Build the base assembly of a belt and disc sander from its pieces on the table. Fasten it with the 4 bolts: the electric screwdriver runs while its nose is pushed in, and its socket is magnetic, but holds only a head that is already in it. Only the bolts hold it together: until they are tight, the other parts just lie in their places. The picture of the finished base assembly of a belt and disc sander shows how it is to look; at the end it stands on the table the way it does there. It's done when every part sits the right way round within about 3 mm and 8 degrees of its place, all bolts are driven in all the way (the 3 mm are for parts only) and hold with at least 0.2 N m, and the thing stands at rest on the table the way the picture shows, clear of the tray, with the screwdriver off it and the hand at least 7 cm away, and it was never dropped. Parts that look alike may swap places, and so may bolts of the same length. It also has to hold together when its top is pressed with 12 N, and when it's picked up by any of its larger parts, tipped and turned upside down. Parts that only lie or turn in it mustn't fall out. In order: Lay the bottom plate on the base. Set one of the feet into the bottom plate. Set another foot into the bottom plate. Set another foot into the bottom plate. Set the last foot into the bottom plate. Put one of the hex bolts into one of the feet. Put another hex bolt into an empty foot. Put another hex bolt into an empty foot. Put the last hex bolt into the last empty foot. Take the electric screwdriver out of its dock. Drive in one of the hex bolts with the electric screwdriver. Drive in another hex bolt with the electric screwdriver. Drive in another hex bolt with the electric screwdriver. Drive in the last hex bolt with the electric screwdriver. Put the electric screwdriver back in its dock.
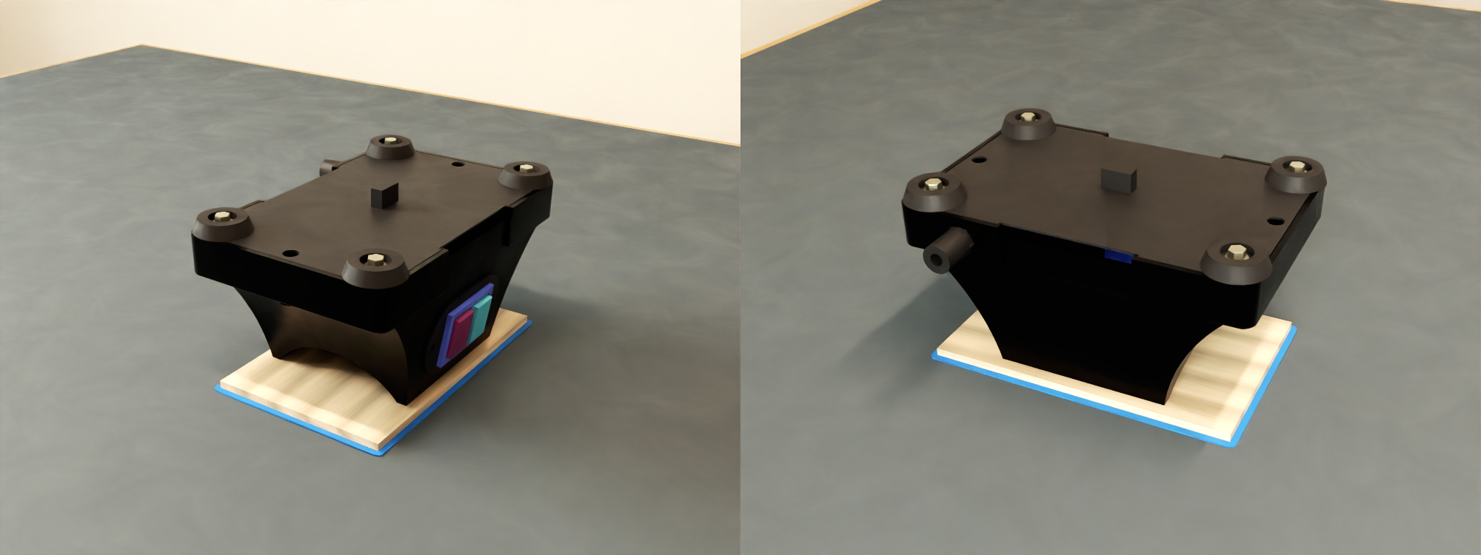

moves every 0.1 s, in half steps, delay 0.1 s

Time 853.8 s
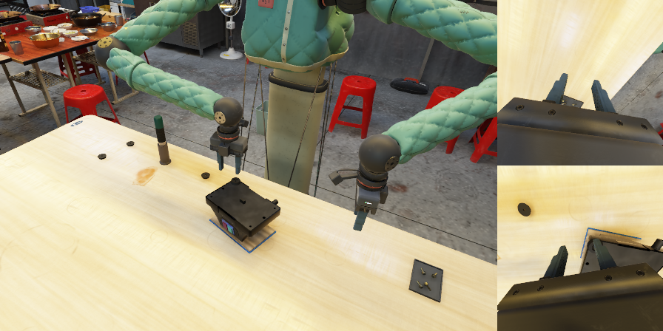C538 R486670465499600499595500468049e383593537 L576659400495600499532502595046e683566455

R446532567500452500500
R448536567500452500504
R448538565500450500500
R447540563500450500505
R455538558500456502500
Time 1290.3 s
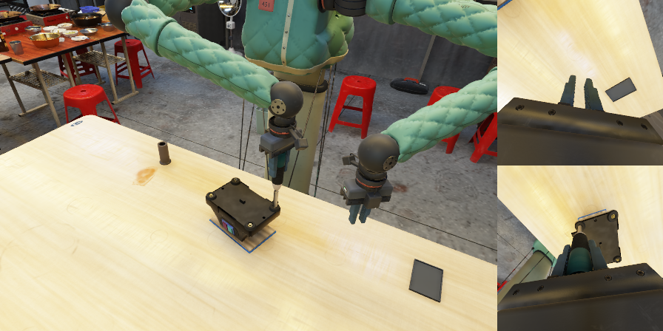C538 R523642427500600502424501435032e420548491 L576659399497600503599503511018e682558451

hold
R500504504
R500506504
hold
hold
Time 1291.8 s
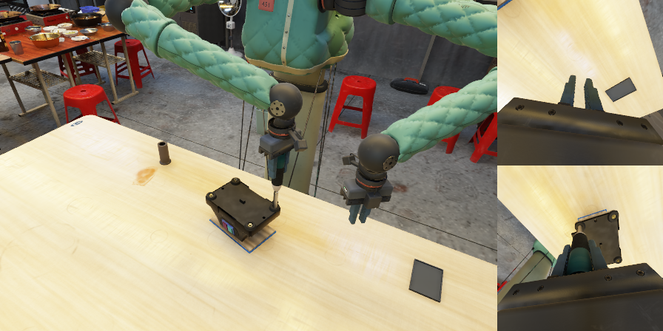C538 R523643427500600502424501435032e420549491 L576659399497600503599503511018e682558451

hold
R499506504
hold
hold
hold
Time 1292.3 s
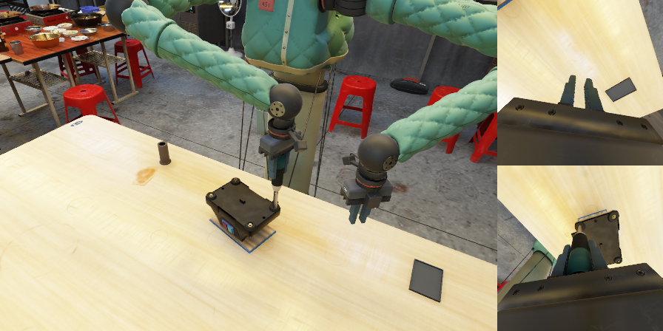C538 R523643427500600502424502435032e420549491 L577659399497600503599503511018e682558451

hold
hold
hold
hold
hold
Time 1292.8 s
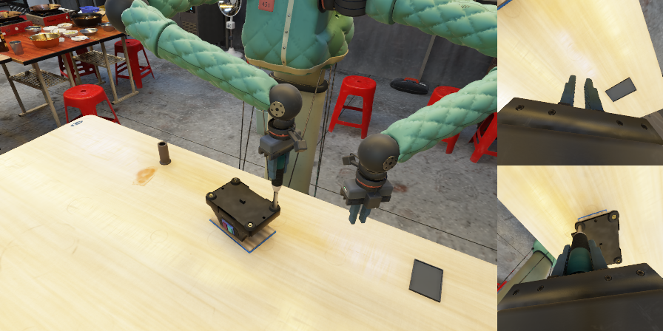C538 R523643427500600502424501435032e420549491 L576659399497600503599503511018e682558451

hold
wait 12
R500502504
R500500504
R498494502
R498488502
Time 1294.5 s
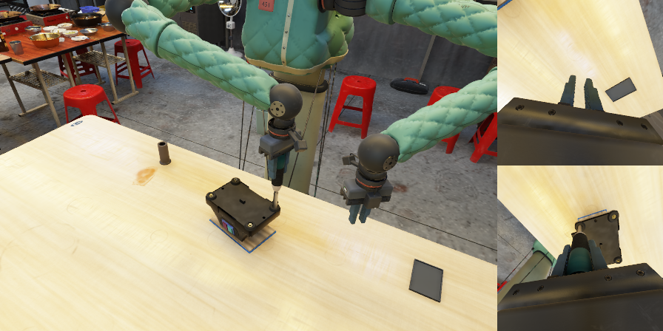C538 R523643427500600502424501435032e420549491 L576659399497600503599503511018e682558451

R499482504
R500472504
R497466508e505484495
R492470513 Le489506491
R481474525e485492508
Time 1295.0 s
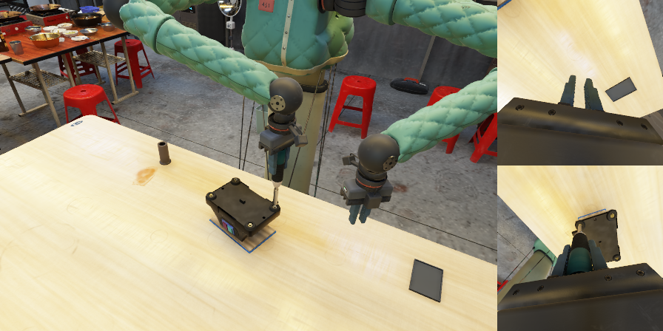C538 R522639427500600502424502435032e419546491 L576659399497600503599503511018e682559451

R466476534 Le487498490
R454490550
R445486557
R440496566
R438496564
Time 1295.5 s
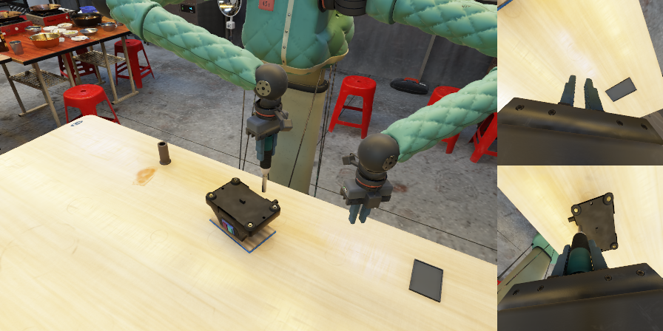C538 R513635437501600502424501435032e408541498 L576659399497600503599503511018e682558451

R437498562
R439498562
R445498559
R452498552
R461498541
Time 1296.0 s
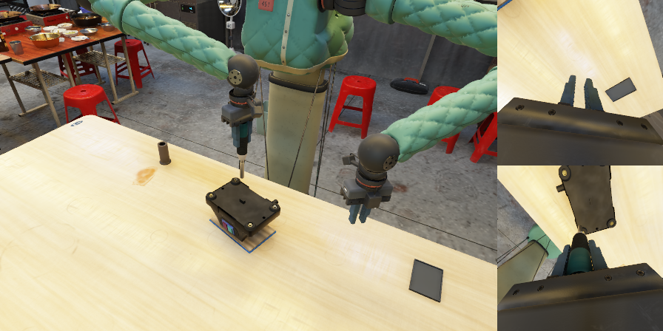C538 R496635454501600502424501435032e391540512 L576659399497600503599503511018e682558451

R473498528
R486496516
hold
R499496504
hold
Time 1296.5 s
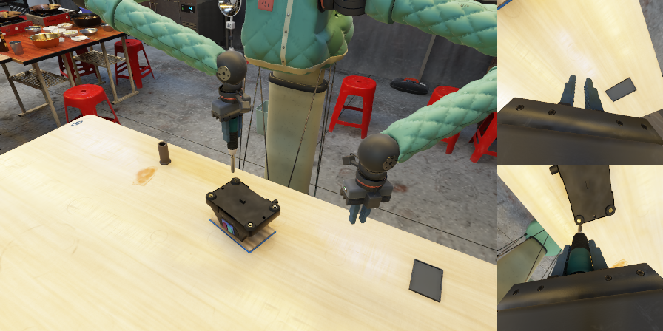C538 R490635460500600502424502435032e385540518 L576659399497600503599503511018e682558451

hold
hold
hold
hold
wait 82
R500498500
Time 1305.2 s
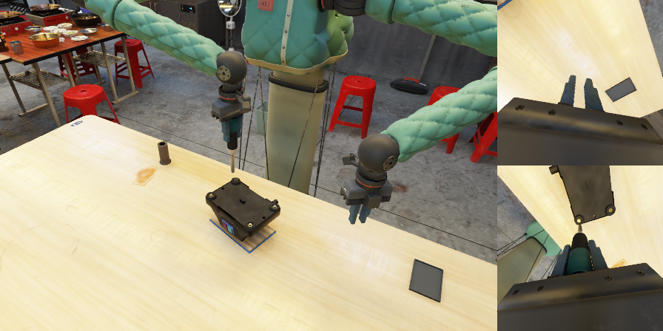C538 R490635460500600502424502435032e385540518 L576659399497600503599503511018e682558451

R500500496500500498500
R499502494501500496500
R497502494
R497502494502500498500
R500502496503500496500
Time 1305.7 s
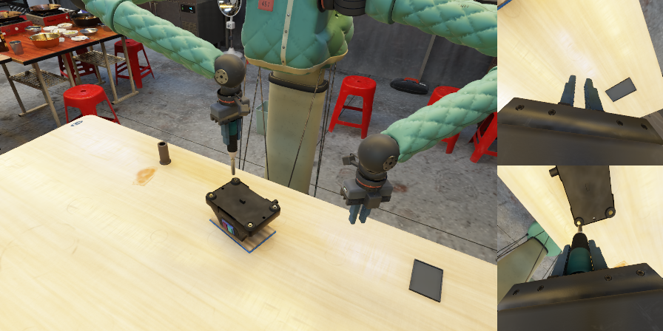C538 R490637458502600503424504435032e385541518 L576659399497600503599503511018e682558451

R500502496
R499502494502500498500
R499502494501500496500
R500502496501500496500
R500502498502500498500
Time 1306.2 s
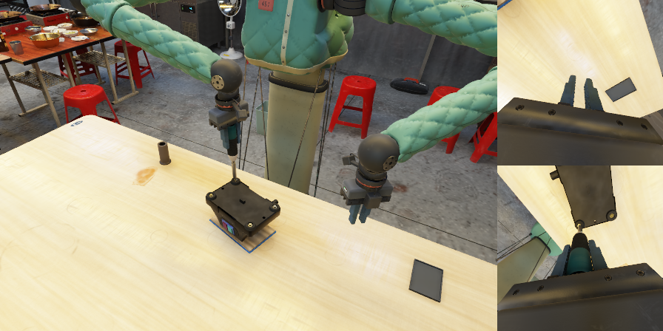C538 R490638456506600506424508435032e385544518 L576659399497600503599503511018e682558451

R500502498
R500504500
R500502504
R501500506
R503500508
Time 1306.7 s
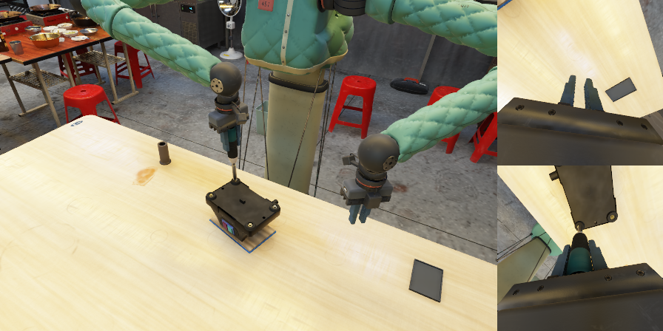C538 R490640456506600506424509435032e385545518 L576659399497600503599503511018e682558451

hold
R503500506
R505500505
R507498509
R507498511498500502500e511498489
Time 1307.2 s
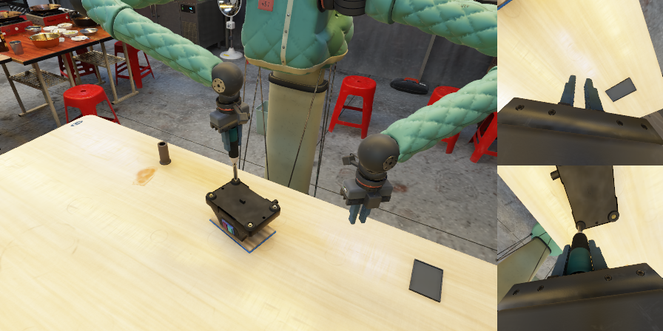C538 R491640456506600506424508435032e386545517 L576659399497600503599503511018e682558451

R510498513496500502500
R510498513497500504500
R509500511497498504500
R509500509498498502500
R509500509498500502500
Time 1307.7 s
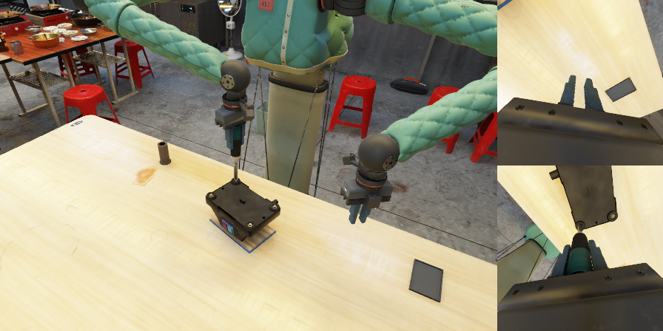C538 R492640458500600501424500435032e388542515 L577659399497600503599503511018e682558451

R509502511497500504500
R509502511497500504500
R509498511496500502500
R509498511496500502500
R509498511497500504500
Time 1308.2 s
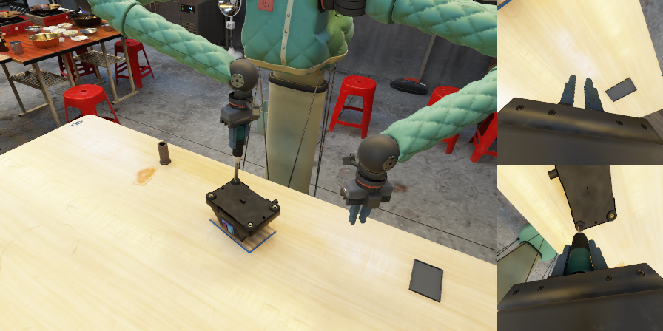C538 R494641459494600496424493435032e391541512 L576659399497600503599503511018e682558451

R509498511497500504500
R509498511496500502500
R509500509496500502500
R507500509498500502500
R505500507
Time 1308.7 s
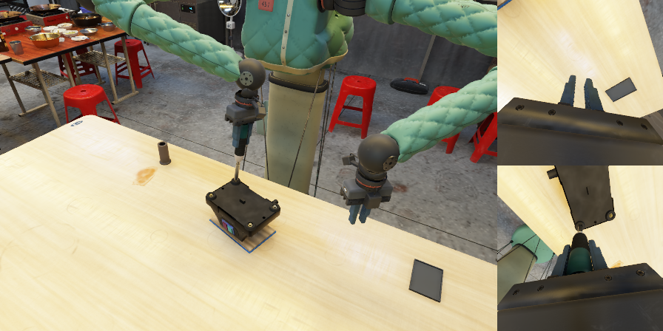C538 R496641460488599492425486436032e394540509 L576659399497600503599503511018e682558451

R503500506
R499500504501498496500
R496500500503498494500
R494500499503500494500
R494500499503500494500e495508505
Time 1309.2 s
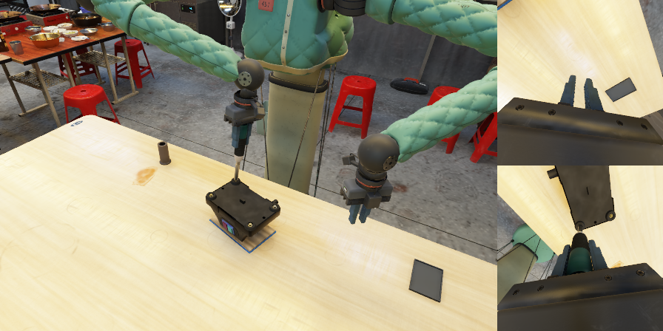C538 R496641460490599494425488435032e393540510 L576659399497600503599503511018e682558451

R494500497503500494500
R494500497505500493500
R494500497503500494500
R494500497503500494500
R492500497503500494500
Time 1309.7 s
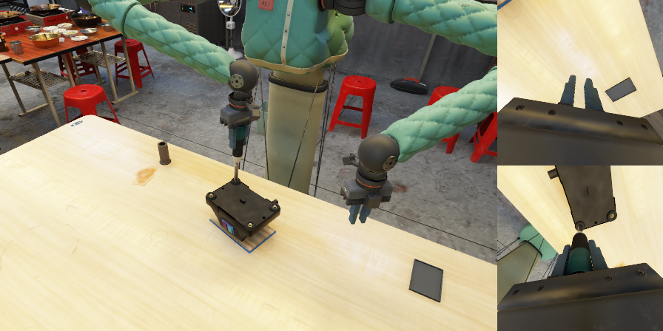C538 R494641459495600498424495435032e391541512 L577659399497600503599503511018e682558451

R492500497503500492500
R494500499503500494500
R496502500
R498504500
R498504502
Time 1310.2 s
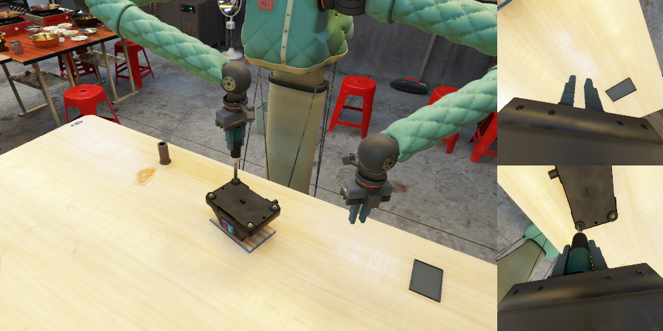C538 R492641458500600501424501435032e389543514 L576659399497600503599503511018e682558451

R498504502
R498506502
R498506502
hold
R498504502
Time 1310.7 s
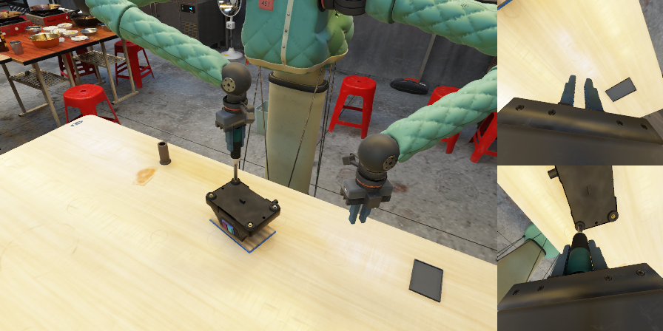C538 R492642458500600502424501435032e389543514 L576659399497600503599503511018e682558451

R498506502
hold
hold
hold
R499504504
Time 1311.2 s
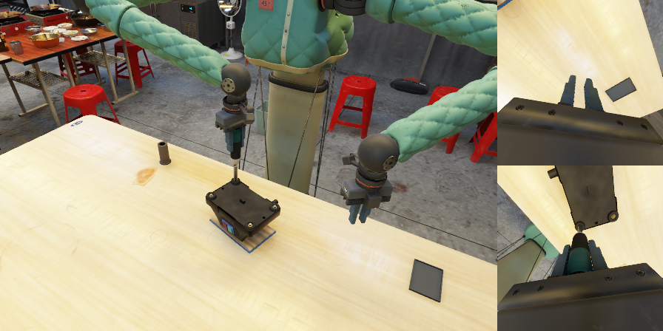C538 R492642458500600502424501435032e389543514 L576659399497600503599503511018e682558451

R499506504
R498506502
hold
R498506502
hold
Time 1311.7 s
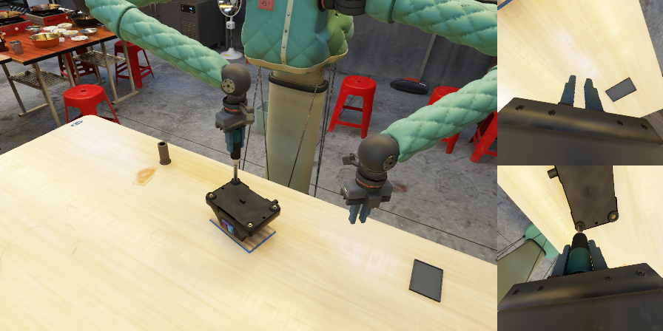C538 R492643458500600502424501435032e389544514 L576659399497600503599503511018e682558451

R498506502
hold
R498506502
hold
R498506502
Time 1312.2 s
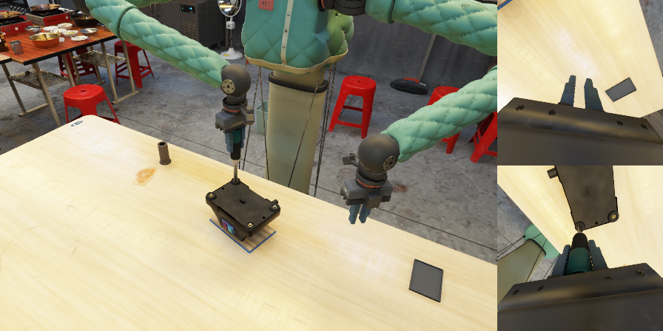C538 R492643458500600502424501435032e389544514 L576659399497600503599503511018e682558451

hold
R498506502
hold
R498506502
R500508502
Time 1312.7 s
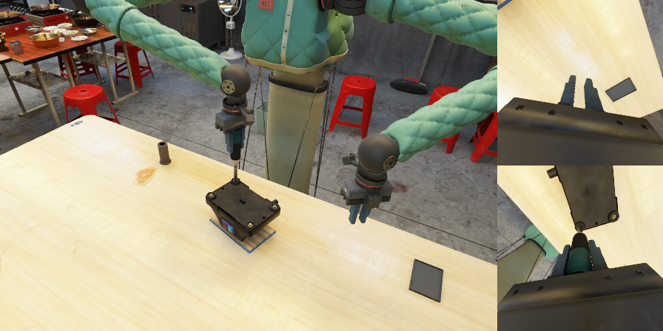C538 R492643458500600502424501435032e389544514 L576659399497600503599503511018e682558451

R498506502
hold
hold
hold
hold
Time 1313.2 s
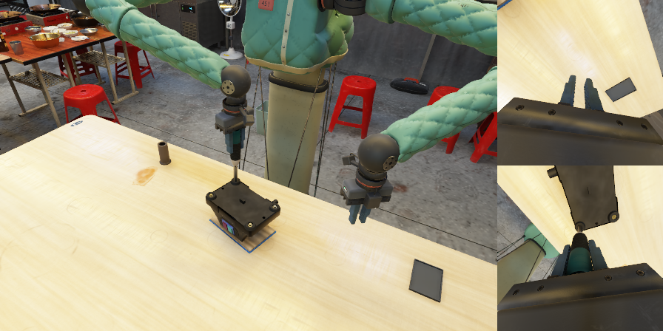C538 R492643457500600502425501434032e389544514 L576659399497600503599503511018e682558451

hold
hold
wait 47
R498500502
R498496502
R500490502
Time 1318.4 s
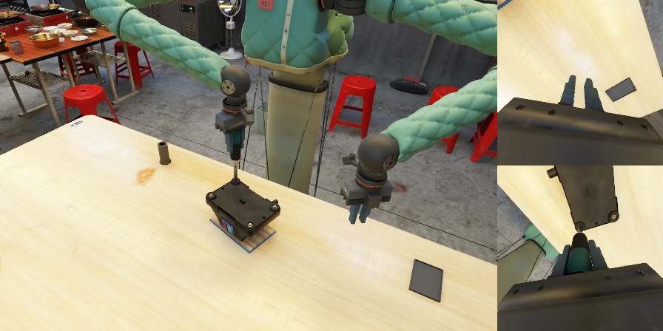C538 R492643457500600502424501435032e389544514 L576659399497600503599503511018e682558451

R500482502
R498474502
R495466507
R486470516e491484509
R475474523
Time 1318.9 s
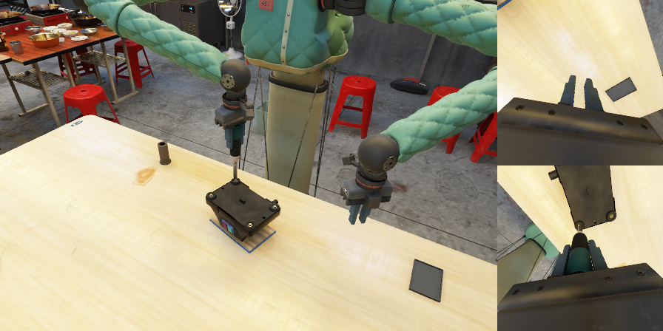C538 R492639458500600501424501435032e388541515 L576659399497600503599503511018e682558451

R460482535
R447492547
R436498554e455498556
R431502559
R429502563
